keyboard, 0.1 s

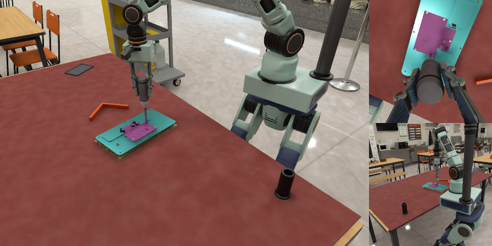R -159 489 948, 1 100 0, -99 1 15, 36. Base. Camera 671, 0 56 83, 100 1 0

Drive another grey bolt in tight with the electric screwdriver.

> f1 x16
